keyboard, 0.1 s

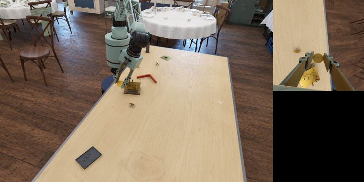R -95 701 1045, -36 93 6, -79 -34 51, 47. Base. Camera 867, 1 59 80, 100 -2 0

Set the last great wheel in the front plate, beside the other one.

> d7 w9 k2 e6 j3 x10
